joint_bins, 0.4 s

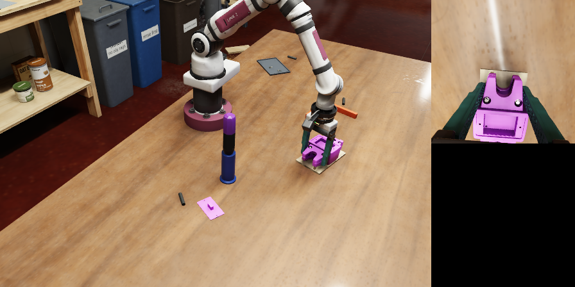R joints 6 43 102 -10 41 -91, 408 -44 793, -1 0 -100, -96 26 1, 62. Camera 630 -968 1528, -42 68 -61, 85 53 0

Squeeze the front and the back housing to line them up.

128 128 128 128 128 128 189
